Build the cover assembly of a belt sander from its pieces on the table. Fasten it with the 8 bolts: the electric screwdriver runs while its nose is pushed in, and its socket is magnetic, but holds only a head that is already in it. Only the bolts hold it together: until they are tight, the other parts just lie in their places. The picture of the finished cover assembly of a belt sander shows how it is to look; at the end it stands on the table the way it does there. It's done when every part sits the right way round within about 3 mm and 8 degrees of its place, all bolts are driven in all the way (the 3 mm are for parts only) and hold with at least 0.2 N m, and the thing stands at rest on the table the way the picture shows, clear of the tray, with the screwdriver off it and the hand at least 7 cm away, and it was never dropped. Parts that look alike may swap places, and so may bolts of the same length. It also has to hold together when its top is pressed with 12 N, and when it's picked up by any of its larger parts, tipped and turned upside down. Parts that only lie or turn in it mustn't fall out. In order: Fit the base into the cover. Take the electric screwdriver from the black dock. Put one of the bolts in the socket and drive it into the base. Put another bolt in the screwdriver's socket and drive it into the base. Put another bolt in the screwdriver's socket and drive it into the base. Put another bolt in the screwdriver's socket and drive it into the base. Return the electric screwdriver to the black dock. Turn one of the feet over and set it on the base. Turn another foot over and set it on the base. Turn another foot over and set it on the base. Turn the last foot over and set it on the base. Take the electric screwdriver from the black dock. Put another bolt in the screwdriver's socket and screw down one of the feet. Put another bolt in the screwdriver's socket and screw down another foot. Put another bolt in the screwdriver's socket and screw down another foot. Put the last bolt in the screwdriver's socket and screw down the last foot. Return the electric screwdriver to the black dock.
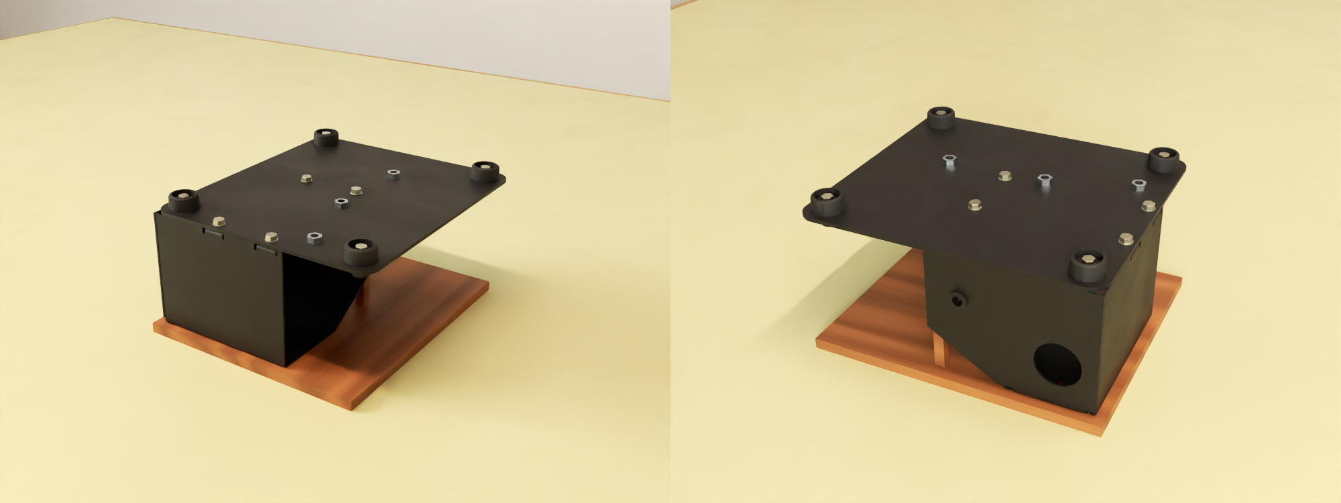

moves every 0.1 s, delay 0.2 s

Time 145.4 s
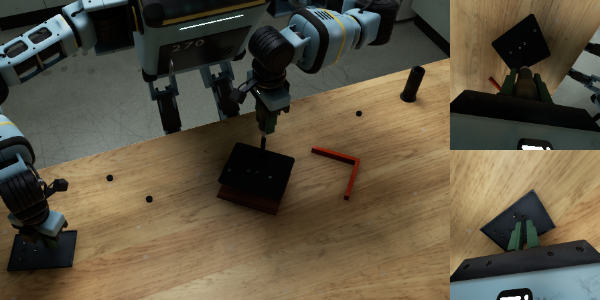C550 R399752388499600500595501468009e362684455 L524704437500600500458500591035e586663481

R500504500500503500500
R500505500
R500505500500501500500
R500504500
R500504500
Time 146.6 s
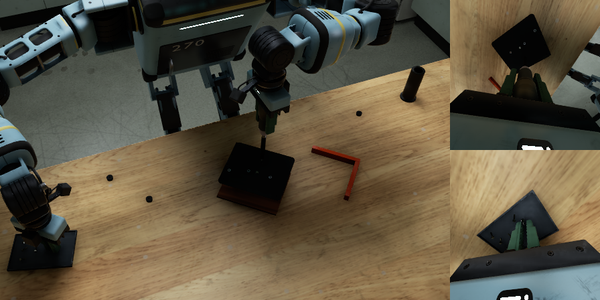C550 R399756388499600500594501465009e363685455 L524704437500600500458500591035e586663481

hold
R500500500500500500491
hold
hold
hold
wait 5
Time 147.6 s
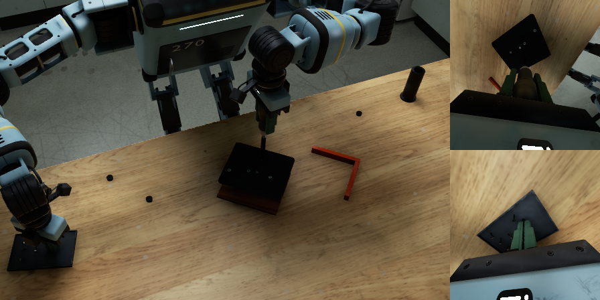C550 R399756388499600500594501465002e363685455 L524704437500600500458500591035e586663481

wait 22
L500500500
L500501500
L500501500
L500501500
L500501500
L500501500
L500501500
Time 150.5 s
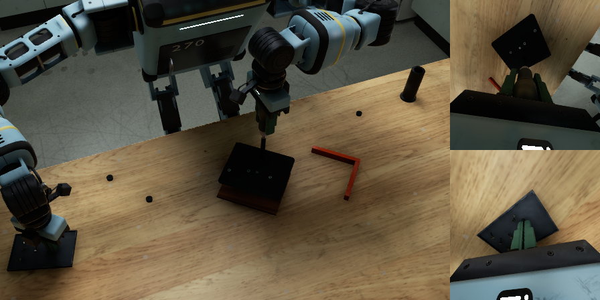C550 R399756388499600500594501465002e363685455 L524704437500600500458500591035e586663481

L500502500
L500502501
L500502501
L500502500
L500502500
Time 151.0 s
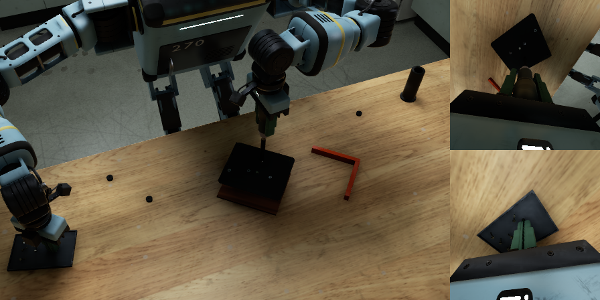C550 R399756388499600500594501465002e363685455 L524706437500600500458500591035e586664481

L500501500
L500501500
L500502500
L500502500
L500502500
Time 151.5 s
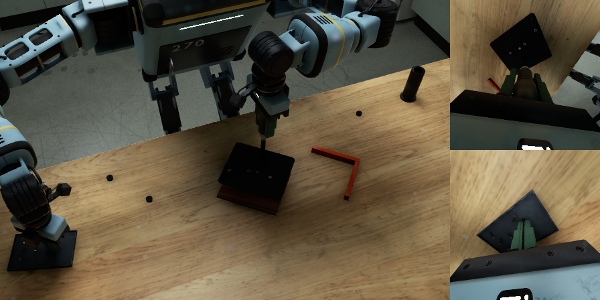C550 R399756388499600500594501465002e363685455 L524707437500600500458500591035e586665481

L500499500
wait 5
L500500500
hold
hold
L500501500
hold
hold
hold
hold
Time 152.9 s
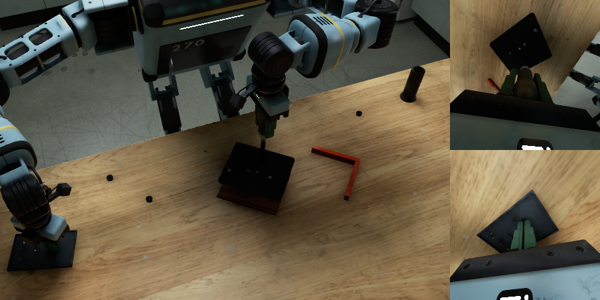C550 R399756388499600500594501465002e363685455 L524707437500600500458500591035e587665481

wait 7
L500502500
L500503500
L500504500
L500504500
L500504500
L501504500
L500504500
L500504500
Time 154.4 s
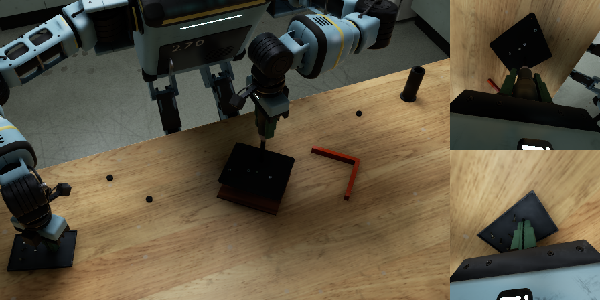C550 R399756388499600500594501465002e363685455 L524708437500600500458500591035e587665481

L500504500
L500505500
hold
hold
hold
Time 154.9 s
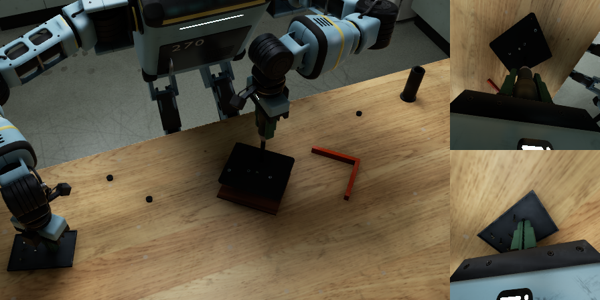C550 R399756388499600500594501465002e363685455 L524708437500600500458500591035e587665481

hold
L500505500
hold
hold
hold
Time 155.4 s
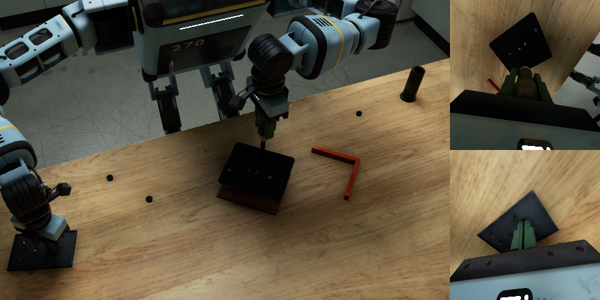C550 R399756388499600500594501465002e363685455 L524708437500600500458500591035e587665481

hold
hold
hold
hold
hold
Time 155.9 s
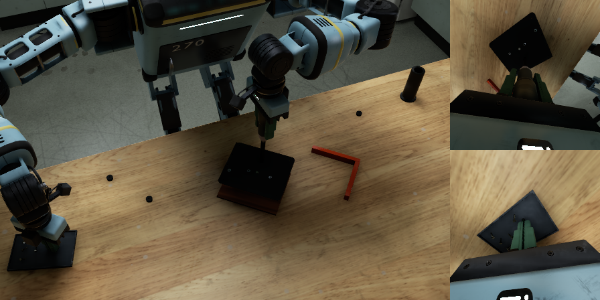C550 R399756388499600500594501465002e363685455 L524708437500600500458500591035e587666481

hold
hold
L501504500
L501505500
hold
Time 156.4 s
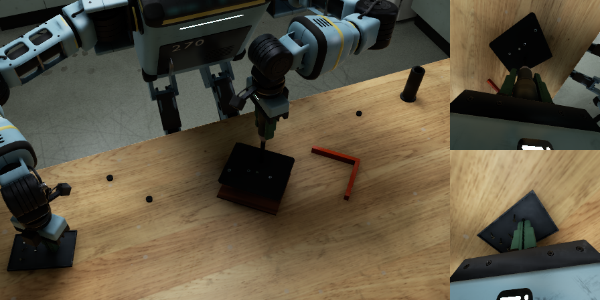C550 R399756388499600500594501465002e363685455 L524709437500600500458500591035e587666481

hold
hold
hold
L501505500
hold
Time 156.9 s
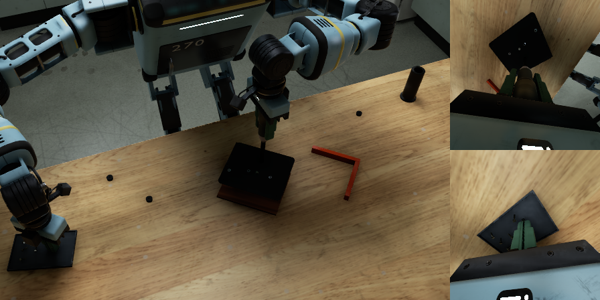C550 R399756388499600500594501465002e363685455 L524709437500600500458500591035e587666481

hold
hold
hold
L500505500
hold
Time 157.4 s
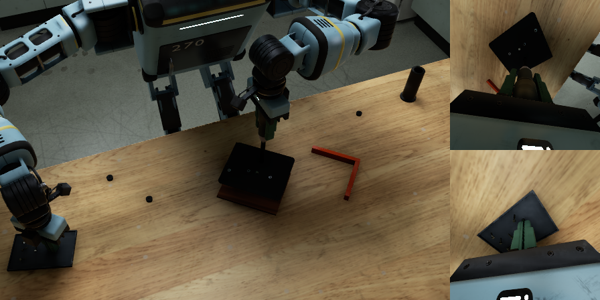C550 R399756388499600500594501465002e363685455 L524709437499600500458500591035e587666481

hold
hold
L501505500
hold
hold
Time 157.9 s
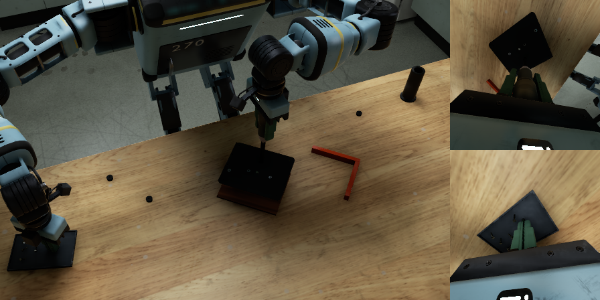C550 R399756388499600500594501465002e363685455 L524709437500600500457500590035e587666481

hold
hold
hold
hold
hold
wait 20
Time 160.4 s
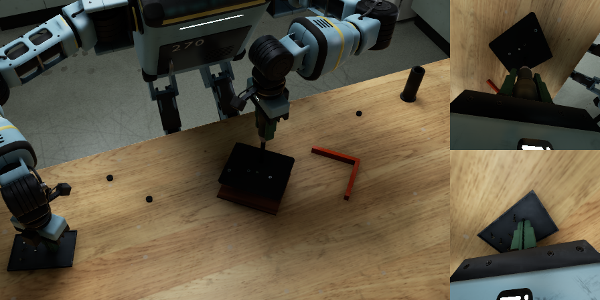C550 R399756388499600500594501465002e363685455 L524709437500600500458500591035e587666481

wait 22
R500497500 L501504500
R500490500 L500502500
R504483502500501499500 L500500500
R512476507500503498500 L500500500500498499500
R521475515501506497500 L500500500500497500500
R530481522501511494500 L501499500500497500500
R537487527501515491500 L501499500500498500500
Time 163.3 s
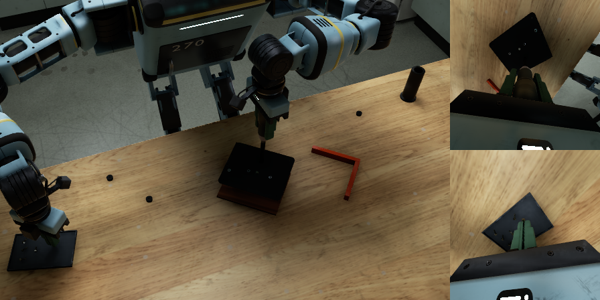C550 R401749389501600500593499463002e362684456 L524709437500600500457500590035e587666481

R539492530502517490500 L500497500
R539495530504518489500 L500494500
R540496529505520488500 L500490500
R540496529505520487500 L500489501500499500500
R541495530506520487500 L499490501500498501500
